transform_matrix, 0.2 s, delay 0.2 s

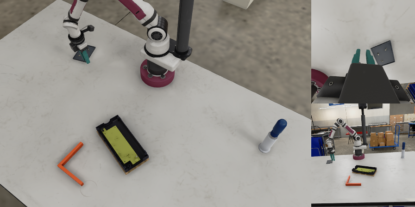R 157 -320 54, -9 1 -100, -26 -97 2, 18. Camera 766 509 1086, -47 -32 -83, -56 83 0
matrix: 0.961 -0.259 -0.092 0.157 -0.260 -0.966 0.006 -0.320 -0.091 0.018 -0.996 0.054; gripper: 0.018

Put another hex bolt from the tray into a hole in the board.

matrix: 0.776 -0.624 0.088 0.124 -0.619 -0.781 -0.078 -0.395 0.117 0.006 -0.993 0.047
